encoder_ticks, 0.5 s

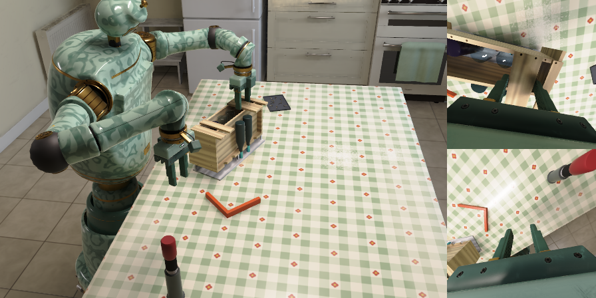R joints 140 78 -115 122 -117 120 25, 398 -369 1013, 0 0 -100, -39 -92 0, 36. L joints 93 48 -77 112 131 -123 83, 473 214 942, -1 0 -100, 39 92 0, 53. Torso joints 255. Base. Camera 739 -1306 1723, -19 82 -54, 98 20 -4
3637,2936,741,3433,711,3411,2333,36,3111,2594,1174,3320,3534,650,2991,53,255,0,0,2048

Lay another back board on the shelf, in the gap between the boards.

3637,2935,740,3431,711,3411,2333,36,3125,2594,1171,3320,3549,644,2997,53,255,0,0,2048
